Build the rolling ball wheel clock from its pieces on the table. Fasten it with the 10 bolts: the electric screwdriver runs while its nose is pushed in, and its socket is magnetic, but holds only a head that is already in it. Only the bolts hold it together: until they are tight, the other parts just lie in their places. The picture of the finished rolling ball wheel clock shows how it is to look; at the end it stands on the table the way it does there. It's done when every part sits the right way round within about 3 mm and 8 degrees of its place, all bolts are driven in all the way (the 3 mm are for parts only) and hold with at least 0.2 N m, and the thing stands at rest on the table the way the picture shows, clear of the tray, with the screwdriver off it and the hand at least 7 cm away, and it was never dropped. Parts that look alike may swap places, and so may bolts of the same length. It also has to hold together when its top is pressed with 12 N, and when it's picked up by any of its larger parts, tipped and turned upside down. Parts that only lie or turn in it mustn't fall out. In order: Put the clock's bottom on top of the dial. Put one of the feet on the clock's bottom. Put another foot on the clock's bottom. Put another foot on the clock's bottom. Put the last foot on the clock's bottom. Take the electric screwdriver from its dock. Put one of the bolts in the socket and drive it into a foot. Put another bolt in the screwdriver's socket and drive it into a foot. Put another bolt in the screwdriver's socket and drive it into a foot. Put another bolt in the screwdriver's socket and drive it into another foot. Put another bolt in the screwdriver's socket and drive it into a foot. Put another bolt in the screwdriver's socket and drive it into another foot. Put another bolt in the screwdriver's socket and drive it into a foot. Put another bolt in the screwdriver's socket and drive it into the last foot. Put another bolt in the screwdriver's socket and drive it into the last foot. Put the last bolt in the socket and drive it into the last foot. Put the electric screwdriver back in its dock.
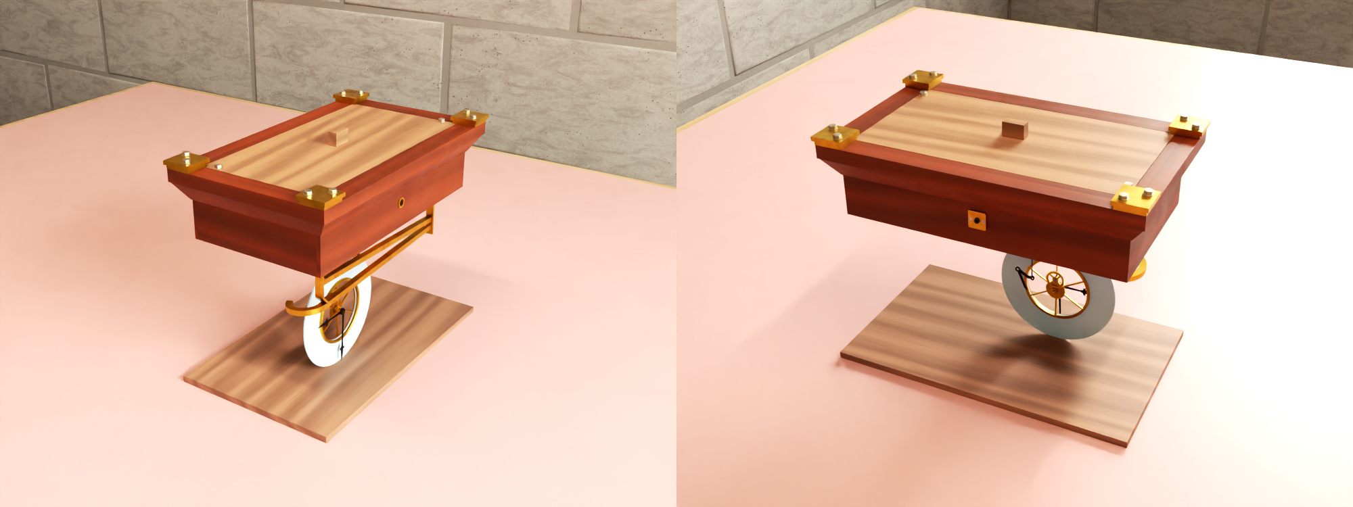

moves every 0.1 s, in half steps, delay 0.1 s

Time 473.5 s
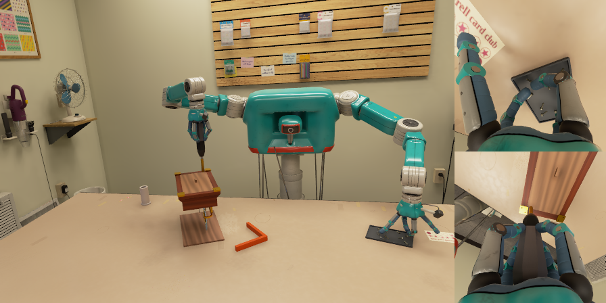C516 R467575574500600502406500535025t500481622i520500622m500519623r482500623e432538634 L650659504500600500485500401008t500511611i594500610m500490610r408500613e677583568

R499504502t501524486i466498477m504465475r530498480 L500510500
Rt501524486i466498477m504465475r530498480 L502508501
Rt501524486i466498476m504465475r530498480 L502506501r498500498
Rt501524486i466498476m504465475r530498480
Rt501524486i466498476m504465475r530498480
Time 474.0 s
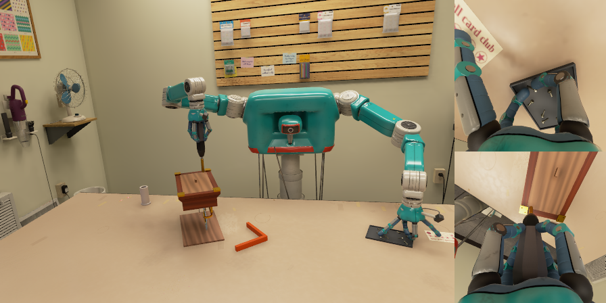C516 R467576574501600502406500535025t500481622i520500622m500519623r482500623e432538634 L651662504500600500485500401009t500511611i596500609m500489611r405500609e676584568

R500506500t501524486i466498477m504465475r530498480 Lt500495500m500504501r499500499
Rt501524486i466498477m504465475r530498480
R501504503t501524486i466498476m504465475r530498480 Lt500495500m500505500
Rt501524486i466498476m504465475r530498480 Lt500495500m500505500
R500504500t501524486i466498477m504465475r530498480 Lm500505500
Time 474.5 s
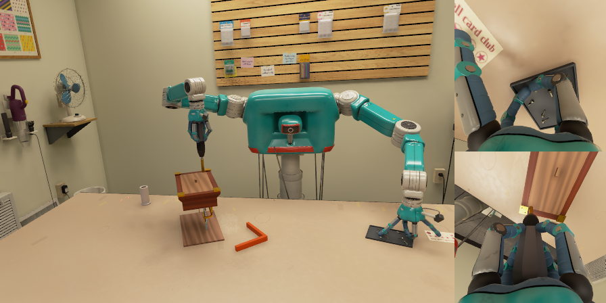C516 R467576574501600502406500535025t500481622i520500622m500519623r482500623e432538634 L651662504500600500485500401000t500505611i596500609m500493611r405500610e676584568

Rt501524486i466498477m504465475r530497480 Lt500499499i500500501m500503498r499500499
Rt501524486i466498476m504465475r530497480 Lt500498497i497500503m500505495r501500501
Rt501524486i466498476m504465475r530497480 Li495500504r502500502
Rt501524486i466498476m504465475r530497480 Lr503500502
R501504503t501524486i466498476m504465475r530497480 Lt500497498i497500503r504500503
